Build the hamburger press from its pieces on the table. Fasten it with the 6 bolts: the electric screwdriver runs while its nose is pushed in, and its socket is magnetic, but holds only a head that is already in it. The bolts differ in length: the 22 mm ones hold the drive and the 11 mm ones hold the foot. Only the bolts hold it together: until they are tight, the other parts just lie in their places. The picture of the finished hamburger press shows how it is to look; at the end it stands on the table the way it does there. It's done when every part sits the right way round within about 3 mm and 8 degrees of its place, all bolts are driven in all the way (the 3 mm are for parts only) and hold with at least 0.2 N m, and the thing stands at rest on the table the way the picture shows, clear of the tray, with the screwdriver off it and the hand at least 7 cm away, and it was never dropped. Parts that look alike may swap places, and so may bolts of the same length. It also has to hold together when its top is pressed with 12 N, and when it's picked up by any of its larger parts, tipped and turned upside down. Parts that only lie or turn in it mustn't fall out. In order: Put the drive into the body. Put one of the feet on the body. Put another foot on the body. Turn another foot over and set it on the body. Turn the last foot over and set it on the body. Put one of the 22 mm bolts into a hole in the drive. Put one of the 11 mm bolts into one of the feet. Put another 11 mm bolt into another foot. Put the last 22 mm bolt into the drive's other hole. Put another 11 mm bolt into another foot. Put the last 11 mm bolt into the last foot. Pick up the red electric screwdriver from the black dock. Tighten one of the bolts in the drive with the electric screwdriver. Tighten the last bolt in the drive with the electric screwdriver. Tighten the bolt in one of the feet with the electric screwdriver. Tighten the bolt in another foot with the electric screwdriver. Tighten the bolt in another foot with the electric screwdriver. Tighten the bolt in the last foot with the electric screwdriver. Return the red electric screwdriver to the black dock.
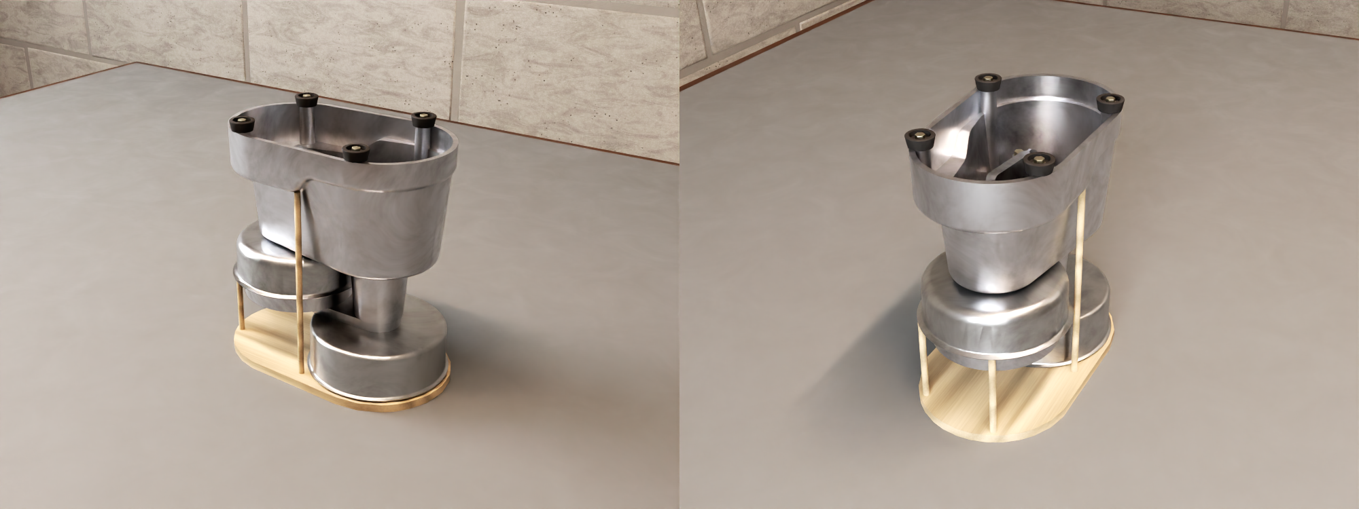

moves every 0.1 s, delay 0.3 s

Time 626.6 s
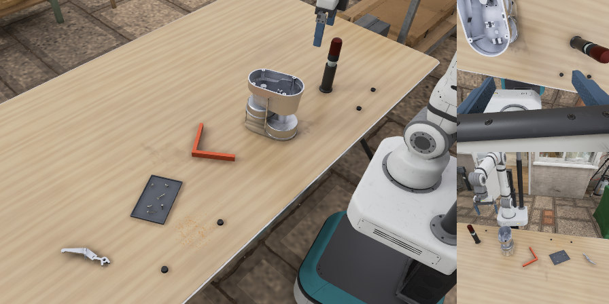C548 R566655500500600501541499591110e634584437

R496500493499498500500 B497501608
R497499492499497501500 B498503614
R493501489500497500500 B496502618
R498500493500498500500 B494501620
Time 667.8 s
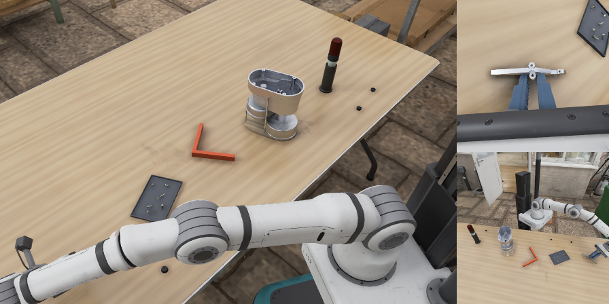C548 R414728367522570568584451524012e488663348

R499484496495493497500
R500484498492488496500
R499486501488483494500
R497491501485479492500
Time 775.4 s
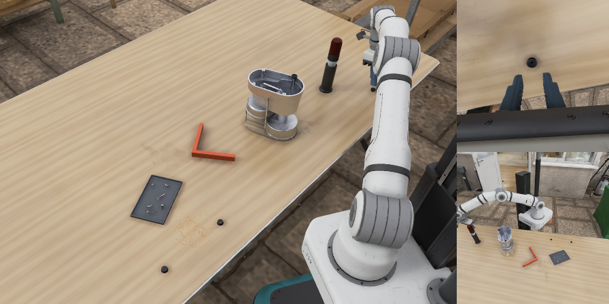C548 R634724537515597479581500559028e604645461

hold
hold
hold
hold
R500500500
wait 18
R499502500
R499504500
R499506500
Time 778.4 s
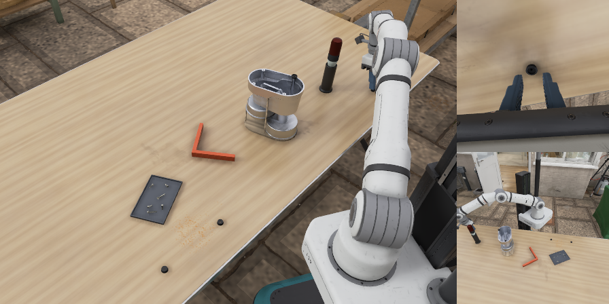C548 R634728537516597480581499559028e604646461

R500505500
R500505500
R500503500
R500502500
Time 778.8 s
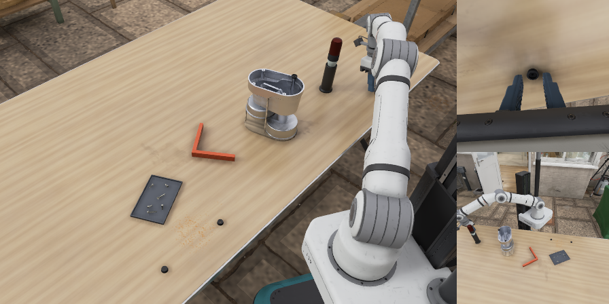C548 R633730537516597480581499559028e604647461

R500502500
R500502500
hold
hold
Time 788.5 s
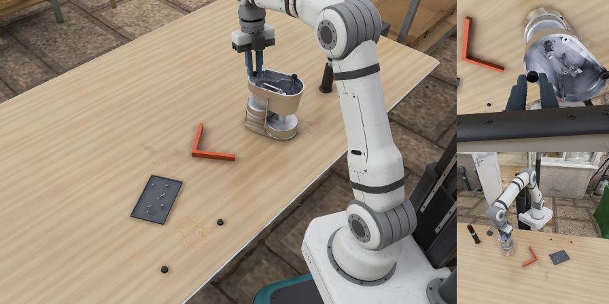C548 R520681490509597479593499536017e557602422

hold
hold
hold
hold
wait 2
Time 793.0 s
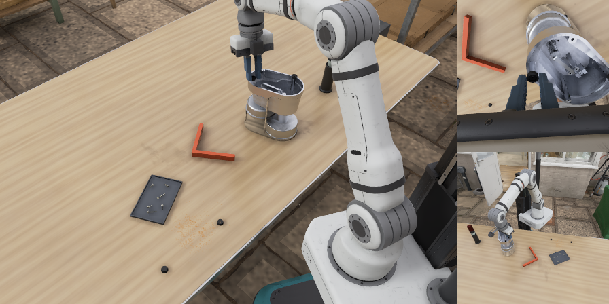C548 R520683488509597478593500536017e556603422

R500502499
hold
hold
hold
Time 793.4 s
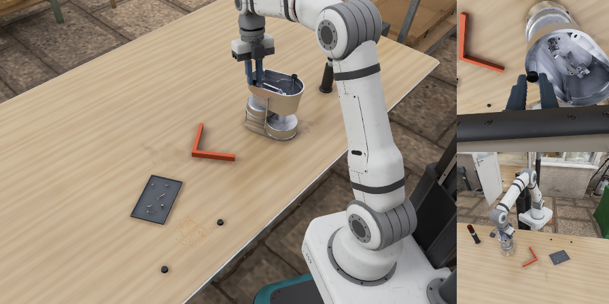C548 R521685487509597478593500536017e557602421

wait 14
R500500500500500500508
hold
hold
hold
hold
hold
hold
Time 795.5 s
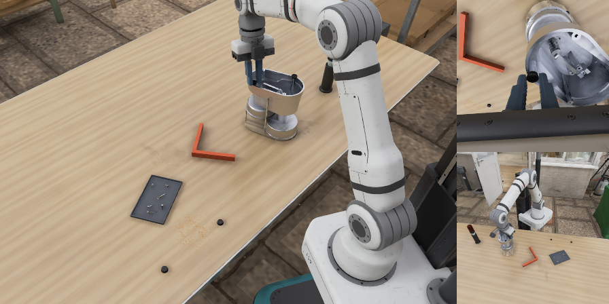C548 R521686487509597477593500536017e557602421

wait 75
R500497500
R499494499499500499503
R498488493496501499500
R496484485492503498500
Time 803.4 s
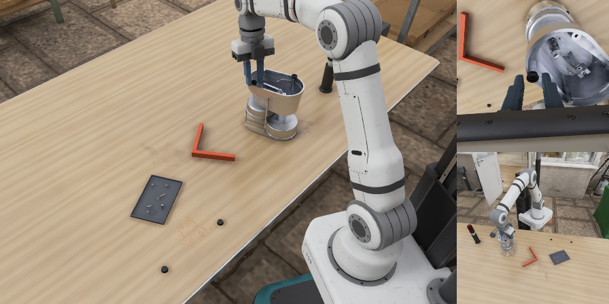C548 R521686487509597477593500536025e557602421

R493485473489504497500
R490493462487504497500
R488500455487504497500
R488505452488504497500
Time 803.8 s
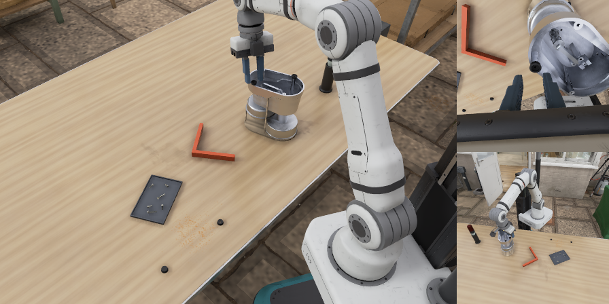C548 R520681484510595472594500534028e556602421

R488508451489503498500
R488510452491503498500
R488512453492503498500
R487514452491502498500
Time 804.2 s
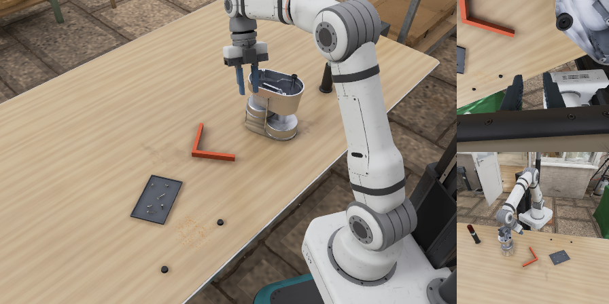C548 R515680466512588455596501528028e554600417

R486514453491502499500
R487515454492503499500
R488516455492503498500
R488518456492503498500
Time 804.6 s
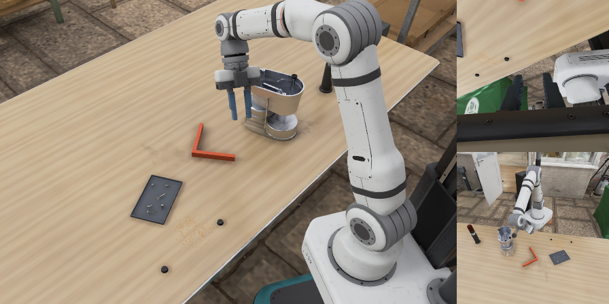C548 R510686445513581443597502524028e553598411

R488521457492503499500
R488523457492503499500
R489526458491503498500
R490528460491503498500
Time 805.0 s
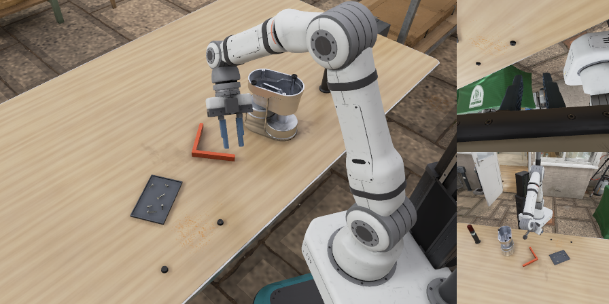C548 R505692428512575435598502521028e549598408

R491532464490503498500
R492536468490503498500
R494539476490503498500
R496537485492503498500
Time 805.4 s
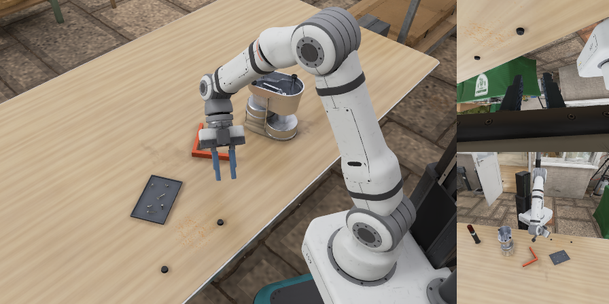C548 R501702410511566426599501516028e542601407

R498529492494503499500
R499519497
R500510499
R500503500500500500500
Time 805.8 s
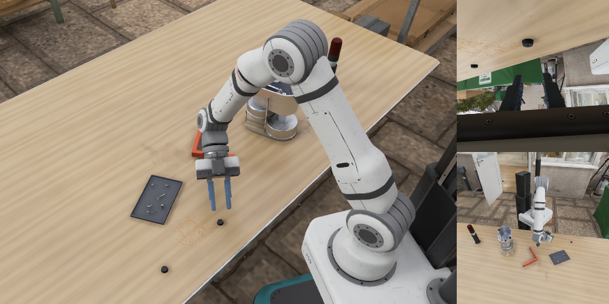C548 R498718397510554417599500512028e531611414

hold
hold
hold
hold
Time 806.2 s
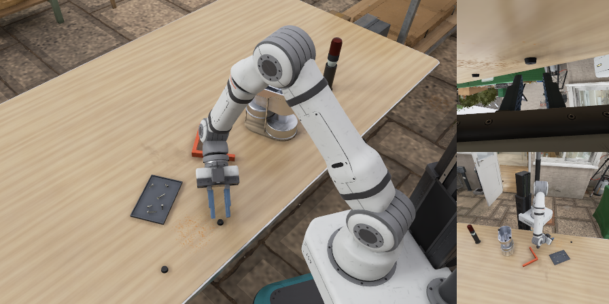C548 R497725396509551414599500510028e528615416

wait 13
R500501500
R500503500
R500504500
R500505501
R500505501
R499505500
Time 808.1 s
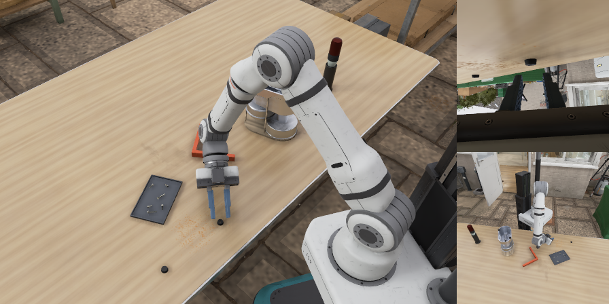C548 R497726396509551414599500511028e527615417

R499506500
R500506500
R500505500
R500504500
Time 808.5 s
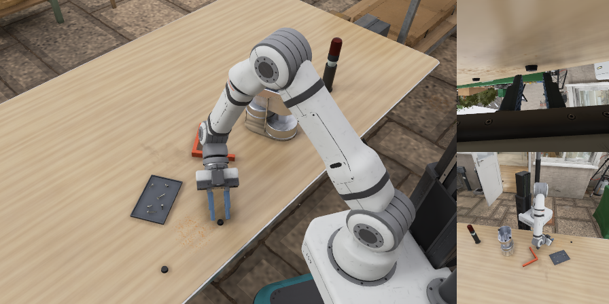C548 R497728396509551414599500510028e526616418

R500503500
R500502500
R500502500
hold
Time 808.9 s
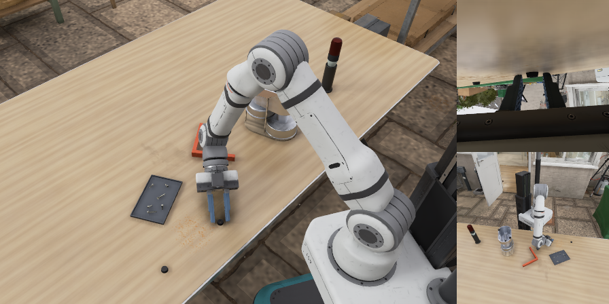C548 R497730396509551414599500511028e525618418

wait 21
R500500500
R500499500
hold
R500499500500500500497
hold
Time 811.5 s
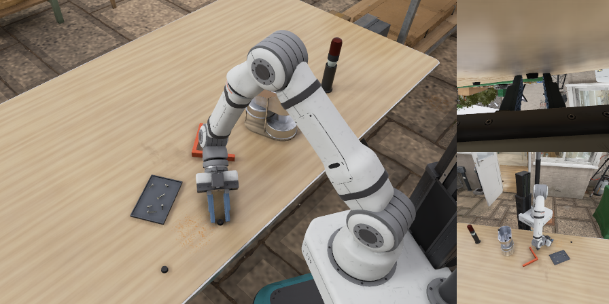C548 R497730396509550414599500511028e525619419

hold
R500500500500500500497
hold
R500500500500500500497
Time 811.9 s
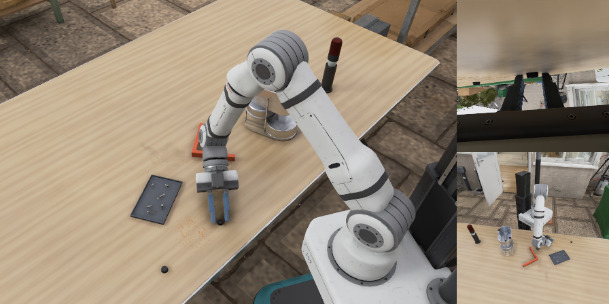C548 R497730396509550414599500511025e525618419

hold
R501500500500500500497
hold
R500500500500500500497
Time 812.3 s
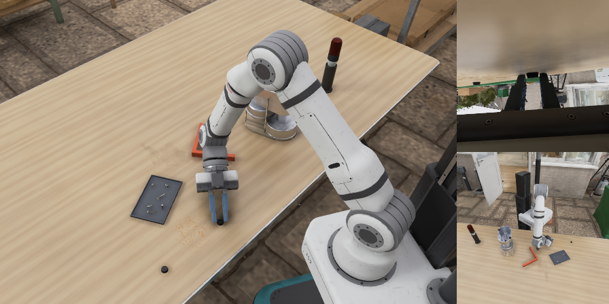C548 R497730396509550414599500511019e525618419

hold
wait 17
R500500500502500500500
R500499500505500501500
R500498500510500501500
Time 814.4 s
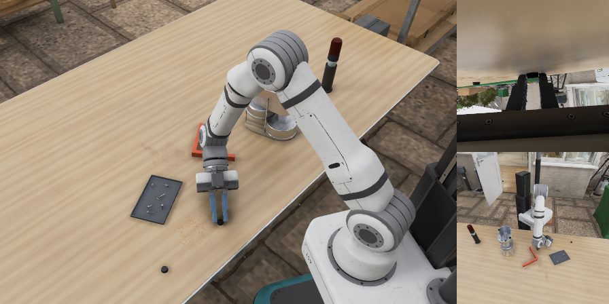C548 R497730396509550414599500511016e525618419

R500498499515500502500
R500498498518500502500
R501498499520500502500
R501499500520500502500
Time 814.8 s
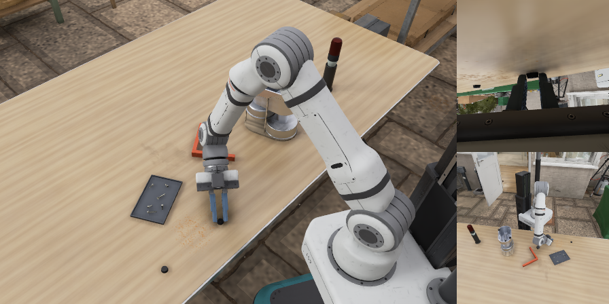C548 R497730396509559420599500510016e527615416

R500499500519500502500
R499500500519500502500
R500500499520500502500
R500500499520500502500
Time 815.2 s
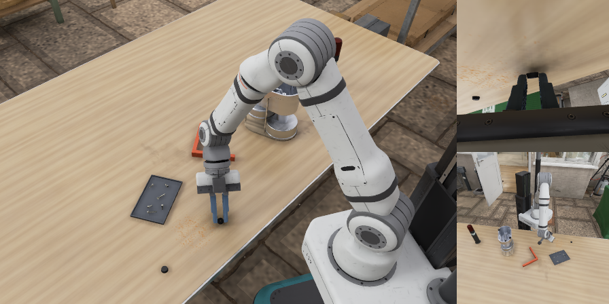C548 R497729396506580440599500511016e533605405

R500500500520500502500
R500500500519500502500
R500499500519500501500
R500500501520500501500
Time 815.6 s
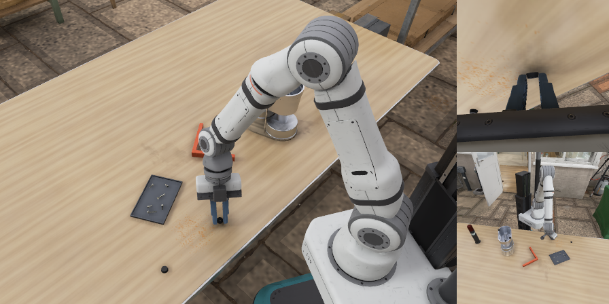C548 R497729396503594465599501511016e540597394

R500501501520500502500
R500500500519500502500
R500500500518500502500
R500500500517500502500
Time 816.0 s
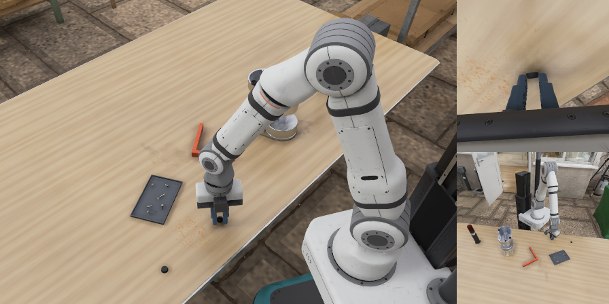C548 R497729396501600493599500511016e544593385

R500501501516500502500
R500501501515501501500
R500502501514501501500
R499502501511500502500
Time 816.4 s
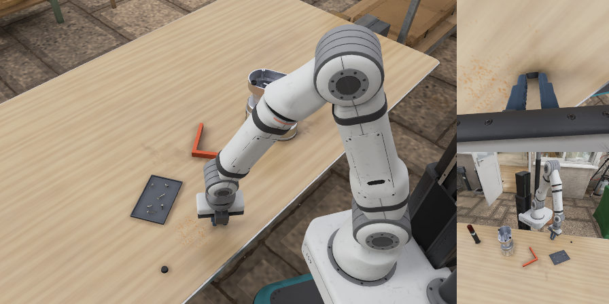C548 R496729395498599516599501511016e546592378

R500501501506500501512
hold
R500500500
hold
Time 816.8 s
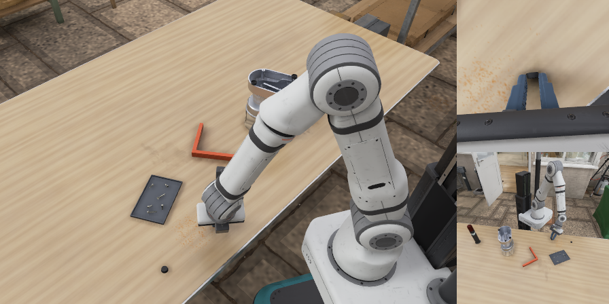C548 R496730395495593535599501511016e543593373

hold
hold
hold
hold
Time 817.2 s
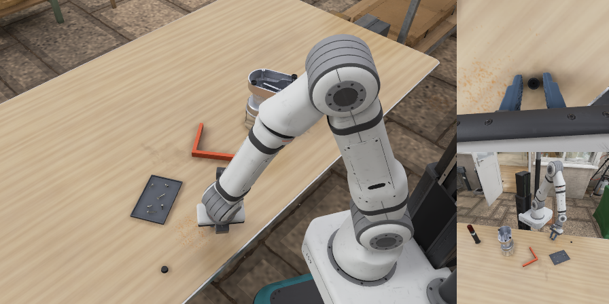C548 R496730396496593536599500511028e542593373

hold
R500500500
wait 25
R500500500499500500500
R500500499497500500500
R500501499493500499500
R501501499489500499500
R501500498486500499500
R500499498485500499500
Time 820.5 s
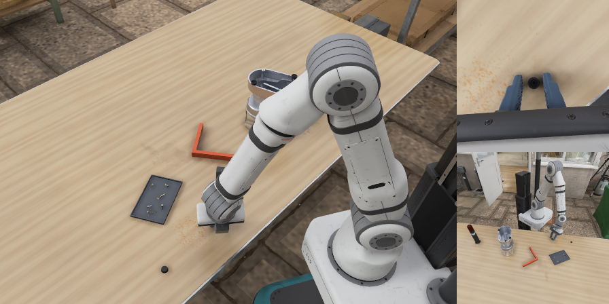C548 R496730395496594533599501511028e543593373

R499500498484500498500
R500501498484500498500
R501501497483500499500
R500500497483500499500
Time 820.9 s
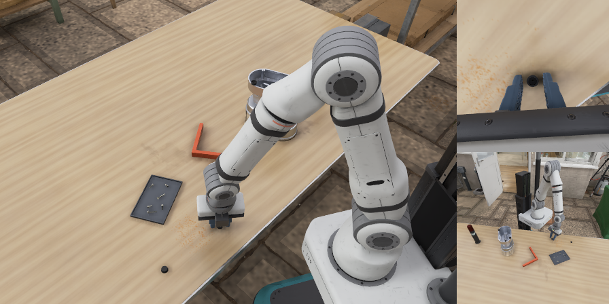C548 R497730395498599513599501510028e544592377

R500500498483499498500
R500501498485499499500
R500502498489500500500
R500502499494500500500
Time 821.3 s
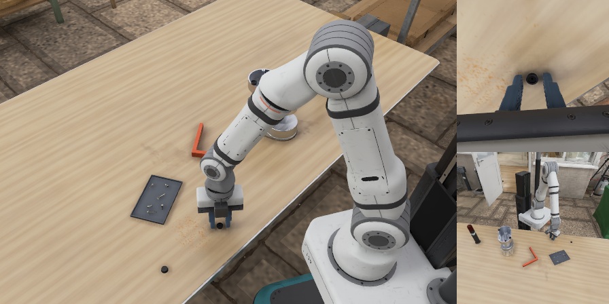C548 R497731394501599489599500510028e544593383

R500501499497500499500
hold
R501500500
R501500500500500500497
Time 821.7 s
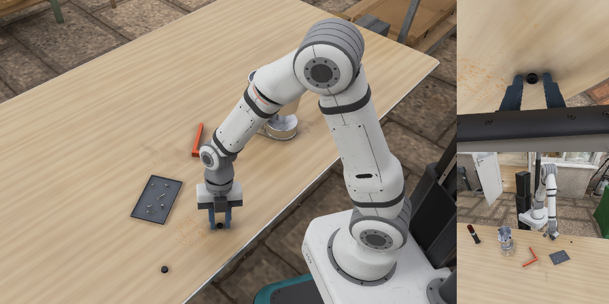C548 R497731393501597476599501510028e541595388

hold
hold
R500500500500500500497
hold
R500500500500500500497
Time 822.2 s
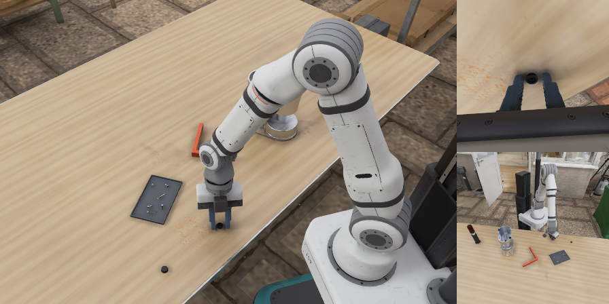C548 R497731393502597475599501510025e541596389

hold
R500500500500500500497
hold
R500500500500500500497
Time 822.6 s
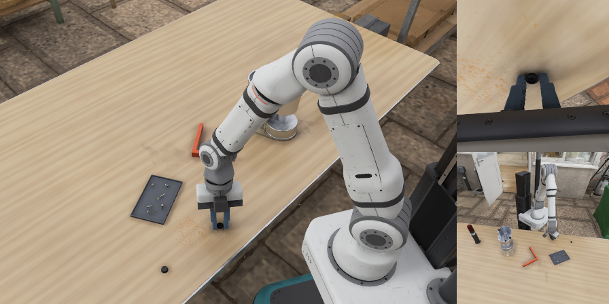C548 R497731393502597475599501510019e541596389

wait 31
R500498500
R500494500
R501486501
R502475503
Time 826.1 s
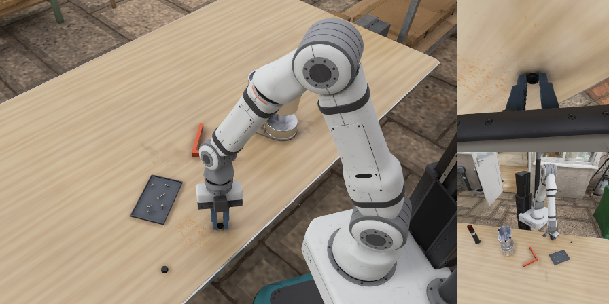C548 R497731393502597475599501510017e541596389

R505465508
R509459516
R513458523
R515461529
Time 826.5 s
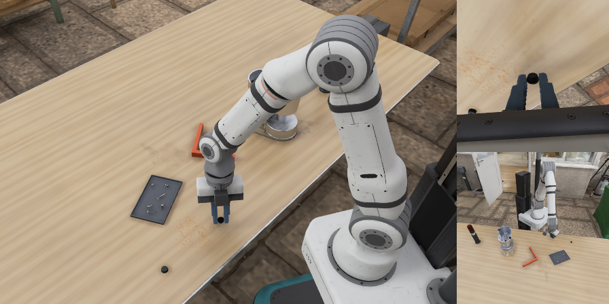C548 R498724394502597475599501510017e546593387

R517465533
R519468537
R521470540
R521473541
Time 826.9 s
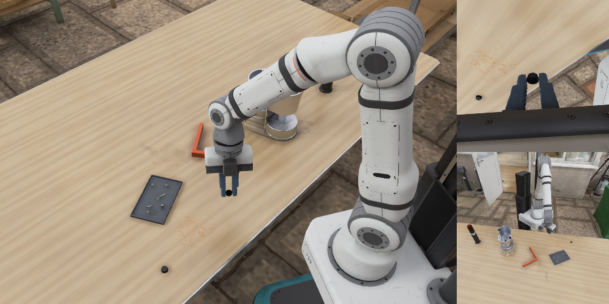C548 R502708403502597475599501510017e560588384

R521476542
R522479542
R523481542
R523483543
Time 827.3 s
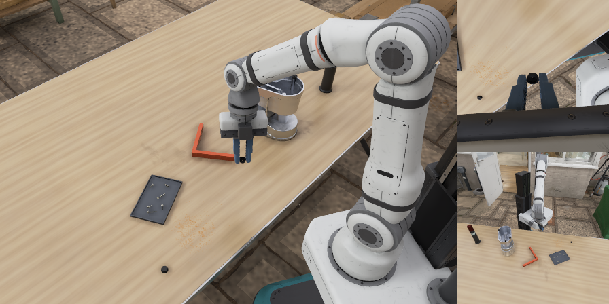C548 R512694422502597475599501510017e568586384

R523484544
R523484545
R523486545
R523490546
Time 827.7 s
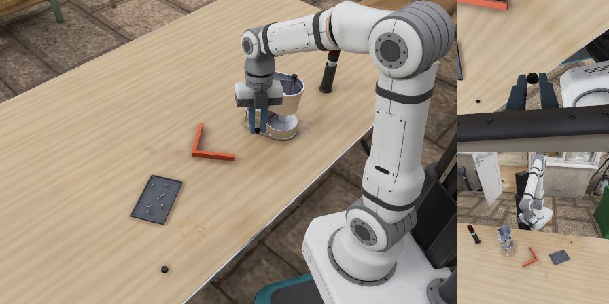C548 R522686440502597475600501510017e570587387

R522493546
R523495547
R522500544
R520508537
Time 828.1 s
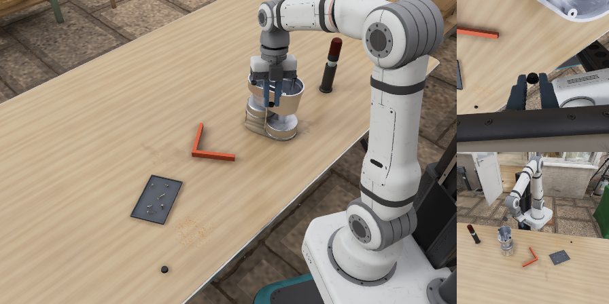C548 R532680459502597475600500510017e570588395

R514512526
R507511514
R502508505
R500504501
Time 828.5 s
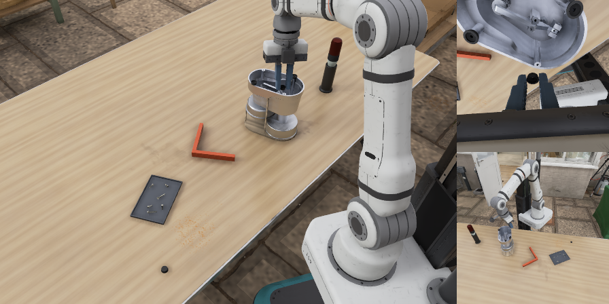C548 R540680474502597475599500510017e569592407

hold
hold
hold
hold
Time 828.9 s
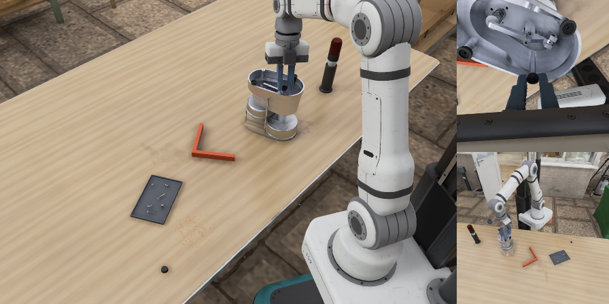C548 R542684478503597475599500510017e569594411

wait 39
R500500499
R501501497
R501503495
R501504494
R500504495
R500503497
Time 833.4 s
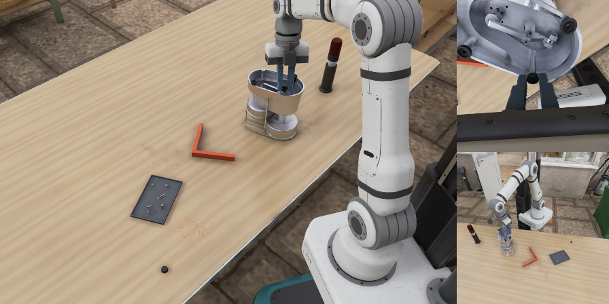C548 R542684477503597475599500510017e569594411

hold
R500501499
R500501500
hold
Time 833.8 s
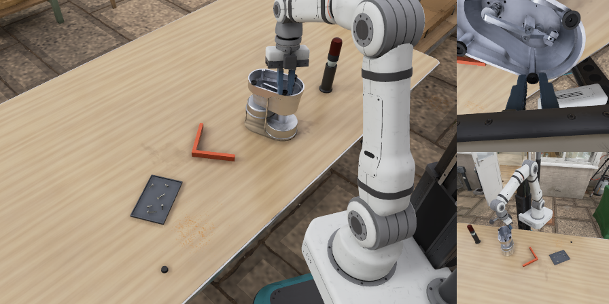C548 R542686476503597475599500510017e569593409

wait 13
R500500500500500500508
hold
hold
hold
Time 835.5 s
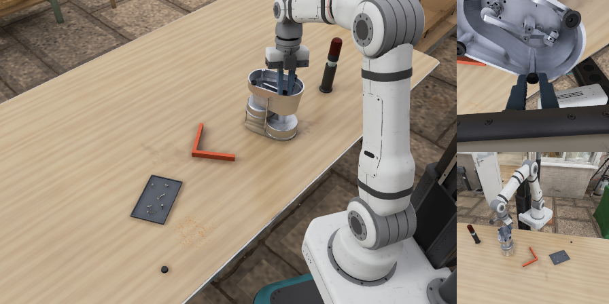C548 R542686476503597475599500510017e569593410

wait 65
R500499500
R500495499499500500500
R498490497498499500503
R492486489494498499500
